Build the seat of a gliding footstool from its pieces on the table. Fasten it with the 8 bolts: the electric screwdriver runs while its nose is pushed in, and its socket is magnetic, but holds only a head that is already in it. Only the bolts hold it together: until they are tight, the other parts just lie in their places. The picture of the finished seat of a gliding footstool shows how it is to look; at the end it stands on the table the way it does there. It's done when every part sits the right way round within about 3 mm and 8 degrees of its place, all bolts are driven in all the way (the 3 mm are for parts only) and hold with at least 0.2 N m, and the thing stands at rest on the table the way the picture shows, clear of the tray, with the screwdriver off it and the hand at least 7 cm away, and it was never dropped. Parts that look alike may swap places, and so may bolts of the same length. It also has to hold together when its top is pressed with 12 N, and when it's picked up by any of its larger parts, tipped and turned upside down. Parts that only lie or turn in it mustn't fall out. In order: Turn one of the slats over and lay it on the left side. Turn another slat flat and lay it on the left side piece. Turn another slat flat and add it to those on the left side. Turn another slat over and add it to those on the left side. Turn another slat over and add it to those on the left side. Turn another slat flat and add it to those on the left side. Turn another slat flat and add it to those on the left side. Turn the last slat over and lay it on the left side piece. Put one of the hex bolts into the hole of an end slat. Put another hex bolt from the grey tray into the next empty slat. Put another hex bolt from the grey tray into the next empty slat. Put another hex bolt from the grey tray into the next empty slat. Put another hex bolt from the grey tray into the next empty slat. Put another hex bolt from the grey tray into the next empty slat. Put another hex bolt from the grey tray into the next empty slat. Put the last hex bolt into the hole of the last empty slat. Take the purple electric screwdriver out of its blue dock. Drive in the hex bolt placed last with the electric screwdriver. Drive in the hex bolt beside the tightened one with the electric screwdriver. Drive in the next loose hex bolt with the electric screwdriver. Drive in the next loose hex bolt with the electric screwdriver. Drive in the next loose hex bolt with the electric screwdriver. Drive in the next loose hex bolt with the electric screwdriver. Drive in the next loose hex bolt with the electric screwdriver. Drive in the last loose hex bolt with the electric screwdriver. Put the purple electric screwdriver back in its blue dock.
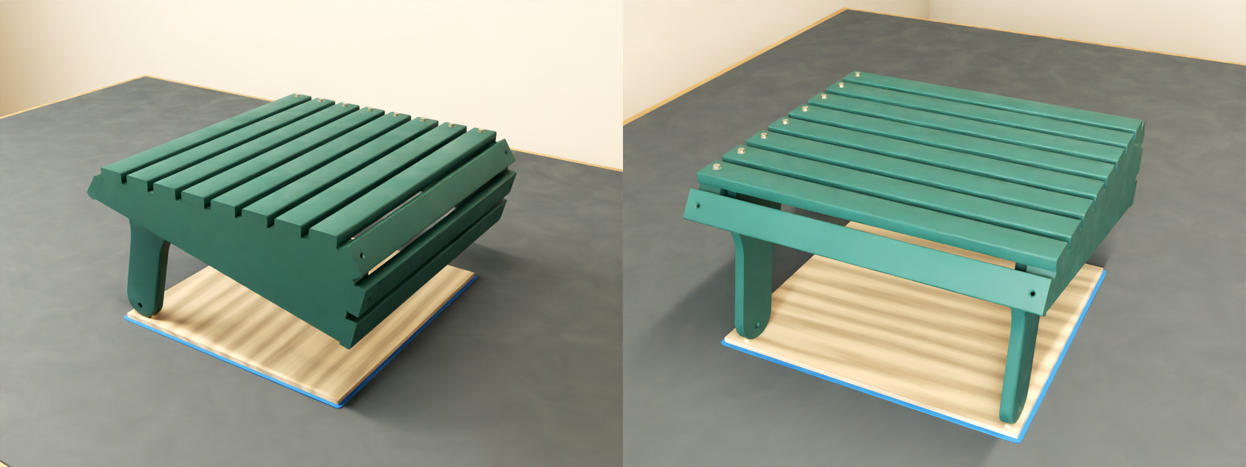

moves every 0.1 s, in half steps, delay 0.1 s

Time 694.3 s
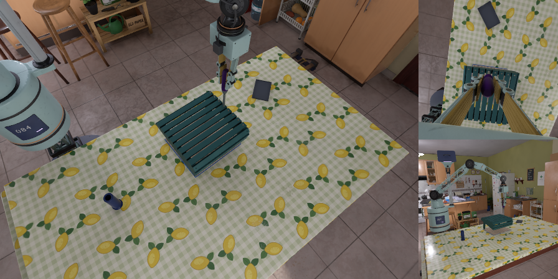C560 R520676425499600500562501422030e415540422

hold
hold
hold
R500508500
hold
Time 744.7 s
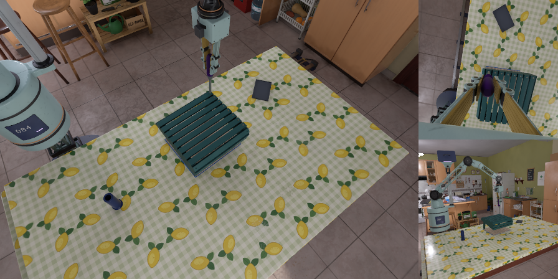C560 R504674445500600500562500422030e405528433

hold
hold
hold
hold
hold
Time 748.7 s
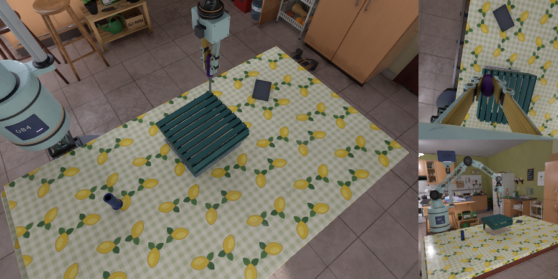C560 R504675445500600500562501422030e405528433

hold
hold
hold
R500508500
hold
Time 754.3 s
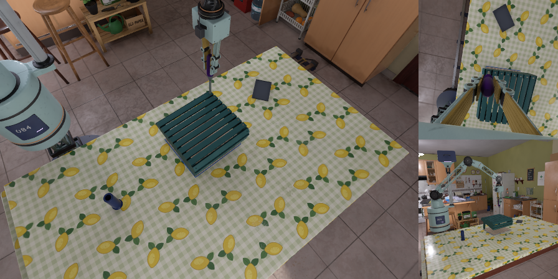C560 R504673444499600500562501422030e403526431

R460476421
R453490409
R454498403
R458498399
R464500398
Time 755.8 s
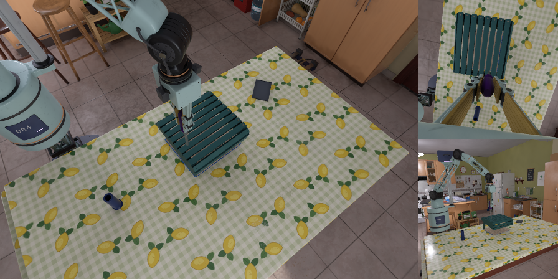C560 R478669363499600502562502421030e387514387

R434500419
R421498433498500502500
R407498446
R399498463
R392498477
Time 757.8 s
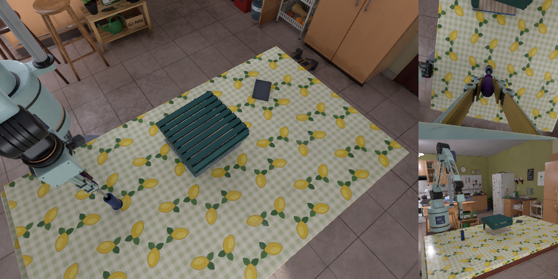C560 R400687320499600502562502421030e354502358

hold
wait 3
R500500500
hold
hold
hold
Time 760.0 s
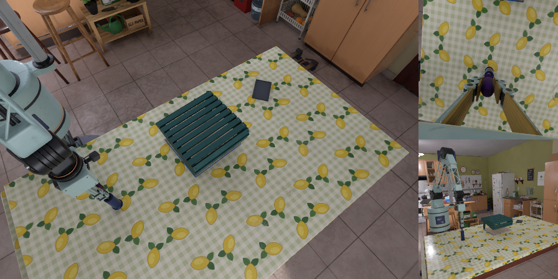C560 R400714320498600502562502421030e370519345

R498514500
R498506500
R500502500
hold
R500502500500500500529
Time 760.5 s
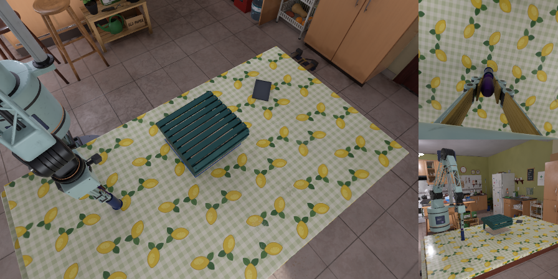C560 R400717320499600502562502421030e371521344

hold
R498500500
hold
hold
hold
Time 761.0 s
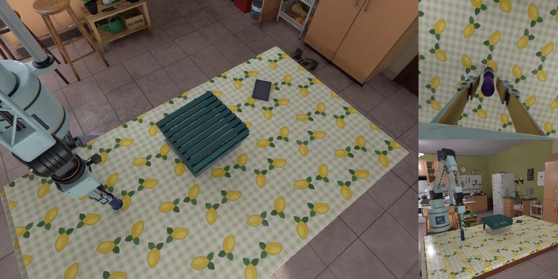C560 R400717320499600502562502421059e371521344

hold
hold
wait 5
R500490500
R500478500
R500458500
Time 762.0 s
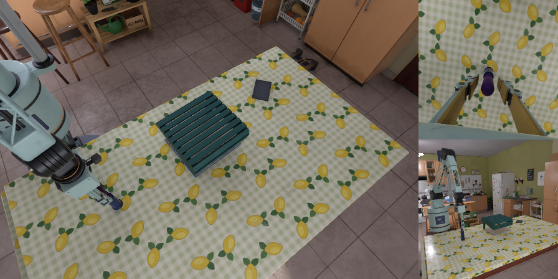C560 R400716320499600502562502421060e371521344

R500444498
R500430500
R500422500
R498426500
R498434500502500502500
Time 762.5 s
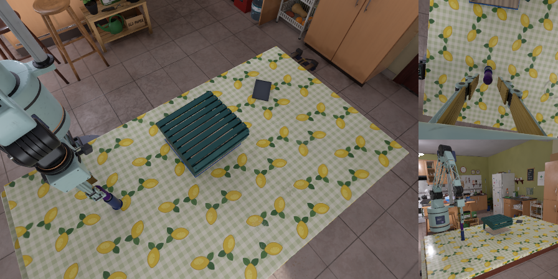C560 R400696320500600501562501421060e359507354

R500450500
R502464500
R502480498
R502492498
hold
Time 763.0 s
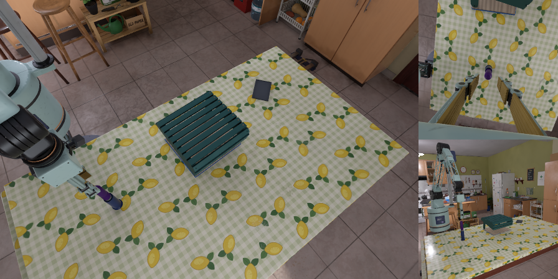C560 R400687320499600502562502421060e354502358

hold
hold
hold
hold
hold
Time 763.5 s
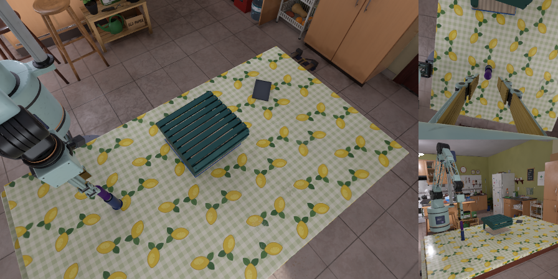C560 R400687320499600502562502421060e354502358

hold
hold
hold
hold
hold
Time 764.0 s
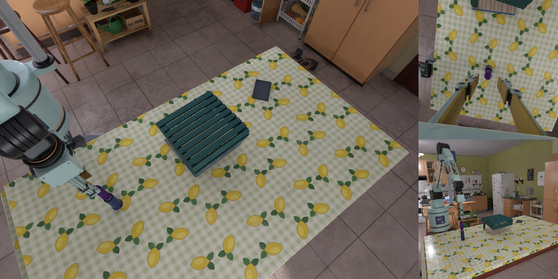C560 R400687320499600502562502421060e354502358

done
